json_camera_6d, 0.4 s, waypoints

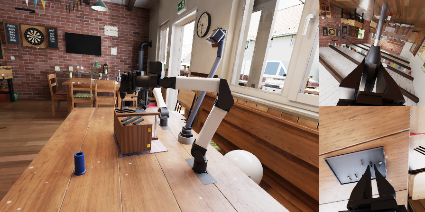R -204 25 1759, -9 96 25, -21 -26 94, 12. L -187 -82 842, -96 -6 28, -29 23 -93, 34. Camera 483, 7 -97 -24
{"right": {"position": [-0.204, 0.025, 1.759], "rotation": [-0.974, -0.029, -0.225, -0.209, -0.264, 0.941], "gripper": 0.012}, "left": {"position": [-0.187, -0.082, 0.842], "rotation": [0.010, 0.971, 0.240, -0.291, 0.233, -0.928], "gripper": 0.034}}

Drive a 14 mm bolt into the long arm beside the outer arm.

{"right": {"position": [-0.204, 0.026, 1.759], "rotation": [-0.974, -0.029, -0.225, -0.210, -0.264, 0.941], "gripper": 0.005}, "left": {"position": [-0.187, -0.082, 0.842], "rotation": [0.010, 0.971, 0.240, -0.291, 0.233, -0.928], "gripper": 0.023}}
